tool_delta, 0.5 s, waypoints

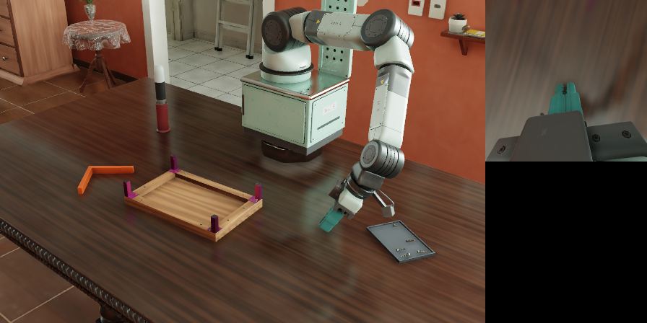R 200 783 1196, -48 86 15, 27 -2 96, 5. Camera 815, 0 46 89, 100 0 0

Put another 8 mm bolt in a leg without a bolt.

R599466544480463552501
